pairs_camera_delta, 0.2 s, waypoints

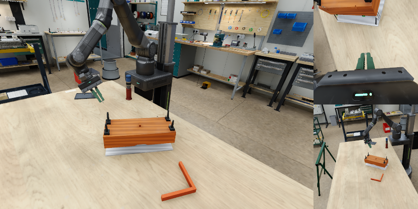R -300 -28 854, 44 82 35, -81 53 -23, 6. Base. Camera 552, 7 -88 -48

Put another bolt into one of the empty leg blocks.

position x=+32 y=+21 z=-94 rotation rx=-13.6 ry=-21.0 rz=-2.2 grip=-6
